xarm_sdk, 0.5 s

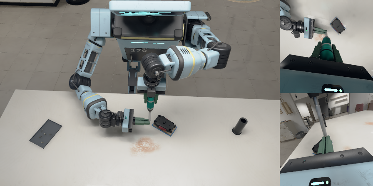R 526 16 109, 0 100 -5, 100 0 0, 2. L 527 26 289, 0 0 -100, 0 100 0, 32. Base. Camera 1127 16 1073, -63 -4 -78, -6 100 0
right.set_servo_cartesian([525.7, 16.1, 109.1, -177.7, -86.9, 87.7])
right.set_gripper_position(13)
left.set_servo_cartesian([527.3, 25.7, 289.3, -179.8, -0.2, -180.0])
left.set_gripper_position(249)
base.move(0.0, 0.0, 0.0)

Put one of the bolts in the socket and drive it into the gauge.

right.set_servo_cartesian([525.7, 15.8, 120.8, -178.2, -87.0, 88.2])
right.set_gripper_position(0)
left.set_servo_cartesian([527.1, 25.9, 289.9, -179.9, -0.1, -179.9])
left.set_gripper_position(1)
base.move(0.0, 0.1, 0.0)
